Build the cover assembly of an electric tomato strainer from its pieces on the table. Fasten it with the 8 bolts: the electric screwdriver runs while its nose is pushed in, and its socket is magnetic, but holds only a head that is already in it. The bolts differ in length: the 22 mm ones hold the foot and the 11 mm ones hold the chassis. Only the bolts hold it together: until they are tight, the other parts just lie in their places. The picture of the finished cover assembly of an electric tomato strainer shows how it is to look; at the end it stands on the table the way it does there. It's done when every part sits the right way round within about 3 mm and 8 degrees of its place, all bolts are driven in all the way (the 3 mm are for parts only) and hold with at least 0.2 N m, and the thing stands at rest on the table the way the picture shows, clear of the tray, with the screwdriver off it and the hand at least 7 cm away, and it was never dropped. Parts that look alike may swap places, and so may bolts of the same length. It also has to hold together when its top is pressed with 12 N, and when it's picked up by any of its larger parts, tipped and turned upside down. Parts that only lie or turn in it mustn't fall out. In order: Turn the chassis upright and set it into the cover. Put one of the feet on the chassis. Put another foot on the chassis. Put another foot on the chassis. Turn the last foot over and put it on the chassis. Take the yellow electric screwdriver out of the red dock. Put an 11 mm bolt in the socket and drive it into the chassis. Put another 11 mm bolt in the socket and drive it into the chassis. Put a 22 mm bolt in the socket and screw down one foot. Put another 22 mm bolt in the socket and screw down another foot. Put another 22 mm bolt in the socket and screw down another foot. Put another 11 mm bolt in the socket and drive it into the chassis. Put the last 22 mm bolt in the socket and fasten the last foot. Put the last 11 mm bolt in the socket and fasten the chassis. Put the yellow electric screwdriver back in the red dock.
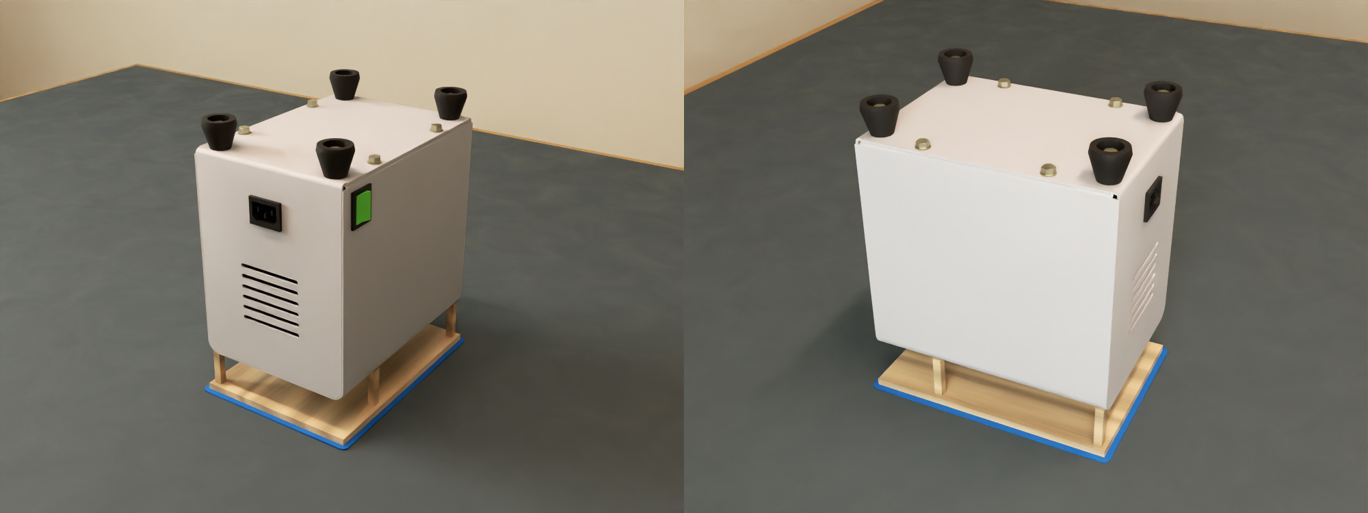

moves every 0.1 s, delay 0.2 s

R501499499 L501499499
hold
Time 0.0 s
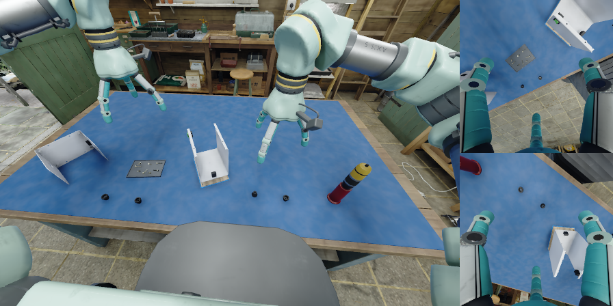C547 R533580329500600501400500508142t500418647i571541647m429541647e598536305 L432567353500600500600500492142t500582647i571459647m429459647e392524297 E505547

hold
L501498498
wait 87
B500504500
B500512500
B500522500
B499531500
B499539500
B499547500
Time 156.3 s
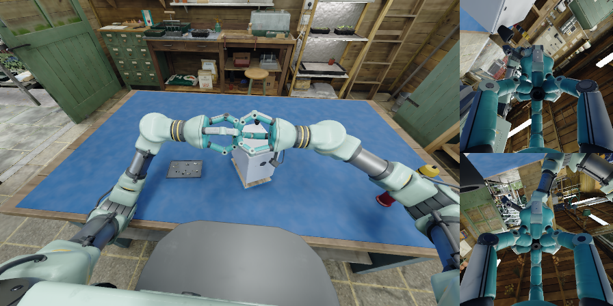C547 R507575330400500509494430429014t500484633i513507633m487507633e620591284 L509576330600500491508474596017t500519632i514493632m486493632e418621293 E505547

Rt500496500i504502500m496502500
Rt500492500i508505500m492505500
Rt500494500m494504500
hold
hold
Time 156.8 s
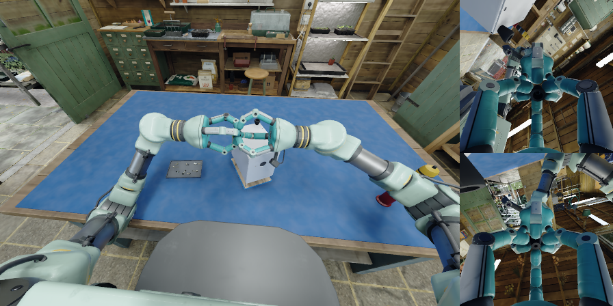C547 R507575330400500509494430429027t500477633i518510633m481510633e620591283 L509576330600500491508474596017t500519632i514493632m486493632e418621293 E505547

L500498499
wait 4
R501499499
R503500498 L499499499
R508500498 L496499500
R513499497 L490499500t500497499
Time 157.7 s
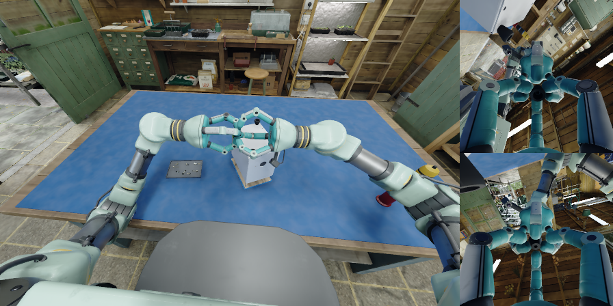C547 R507575330400500509494430429034t500475633i522512633m478512633e620591283 L509575330600500491508474596017t500519632i514493632m486493632e418621293 E505547

R523499497t500493501i507504501m493505501 L492501504502500506500m503503498
R533499496500500499500t500489506i514508511m485509511 L500503510504500515500
R544499495497500497500t500483512i511507510m488507510 L514504513507501525500
R555498495494500493500t500488511i508505509m491505509 L526504513509502534500
R562497495491501489500i504503504m496502504 L532504510510502539500
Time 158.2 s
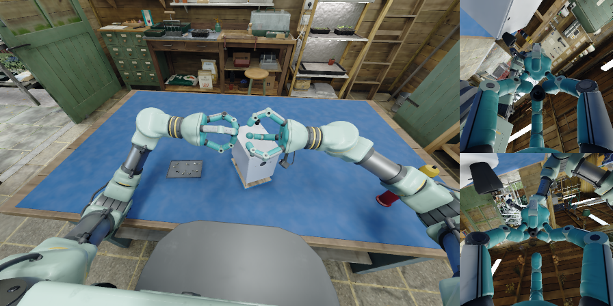C547 R516575329400501509493430429053t500467636i530517639m470518639e624591279 L508577332599509491511473596017t500519633i513493632m486493632e415618295 E505547

R566496494488501484500t500496503 L533504509511502542500e525418555
R568495492484502480500t500499500i502501501 L532504507511503542500
R568496491482503477500t500501499 L531504506510504543500m503502498
R568496492480506475500t500501499 L531505506510505543500
R568497493480507473500 L532505506509506543500
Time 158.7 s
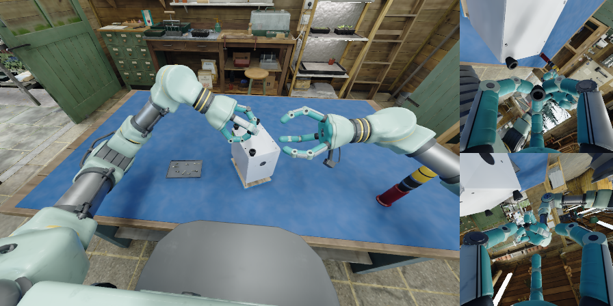C547 R542575327403522509477422442070t500456646i537522645m463521645e636578266 L520580337578562492532472590017t500519633i513493632m486493632e421588317 E505547

R568497493479509471500 L534508507508506543500t500497498
R567498492479511470500 L536511507507507543500
R567498492480514469500 L535516507507506539500
R567499493481515468500 L533519506506505533500
R566499493482517468500 L525519505504504522500
